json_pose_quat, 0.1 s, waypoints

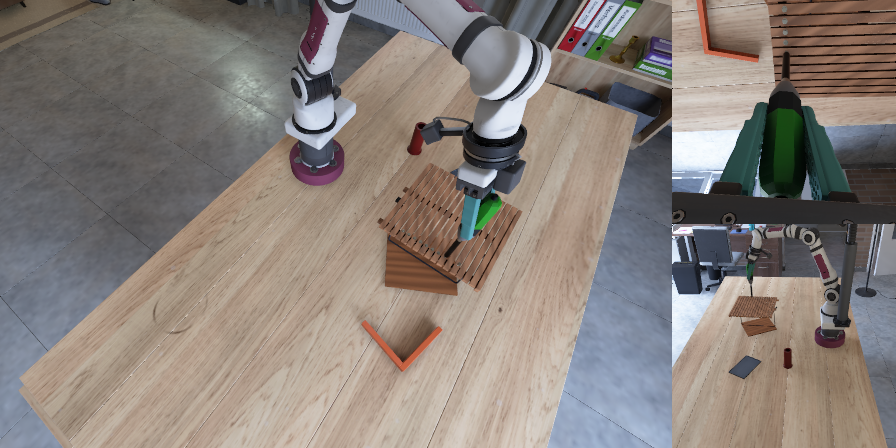R 459 -162 308, 28 -5 -96, 18 98 0, 31. Camera 410 -489 725, -28 41 -87, 82 57 0
{"arm": {"position": [0.459, -0.162, 0.308], "rotation": [0.145, 0.087, 0.985, -0.014], "gripper": 0.031}}

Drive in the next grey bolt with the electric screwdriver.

{"arm": {"position": [0.459, -0.162, 0.309], "rotation": [0.146, 0.087, 0.985, -0.016], "gripper": 0.000}}
